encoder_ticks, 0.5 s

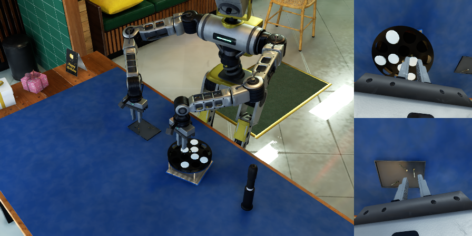R joints 69 55 -94 95 -104 71 38, 436 -282 55, 0 0 -100, 9 -100 0, 26. L joints 82 12 -96 63 -93 80 37, 534 52 132, 1 0 -100, -25 -97 0, 19. Torso joints 437. Base. Camera 1542 733 1280, -63 -44 -64, -57 82 -1
2838,2670,982,3128,863,2851,2478,26,2986,2181,960,2765,987,2959,2470,19,437,0,0,2048

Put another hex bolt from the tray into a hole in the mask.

2815,2668,988,3120,849,2839,2598,26,3051,2085,993,2734,1023,3032,2528,16,437,0,0,2048
